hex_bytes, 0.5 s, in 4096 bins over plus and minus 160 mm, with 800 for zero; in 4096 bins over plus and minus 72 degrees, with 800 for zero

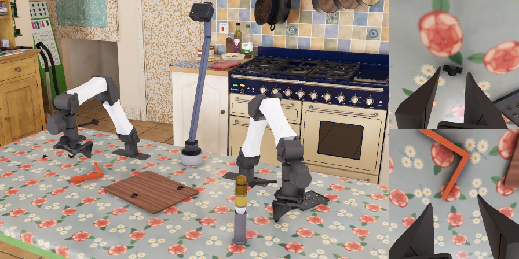R -472 720 1830, 4 100 8, 88 1 -47, 75. L 285 820 1490, 4 100 -4, 40 2 92, 44. Camera 1600, 0 32 95, 100 1 0

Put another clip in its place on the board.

8008008008008008000008097F384E8087F38036A7
